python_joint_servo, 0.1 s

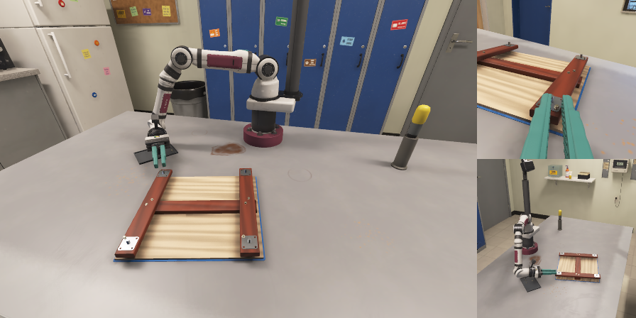R joints 67 76 81 42 105 -10, 366 -266 53, 81 56 -16, 57 -82 0, 12. Camera 867 158 434, -81 -26 -52, -29 96 -2
arm.servo_j([1.175, 1.320, 1.410, 0.742, 1.828, -0.174])
arm.gripper.move(0.012)

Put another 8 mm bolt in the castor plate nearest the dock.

arm.servo_j([1.215, 1.256, 1.437, 0.699, 1.774, -0.118])
arm.gripper.move(0.017)
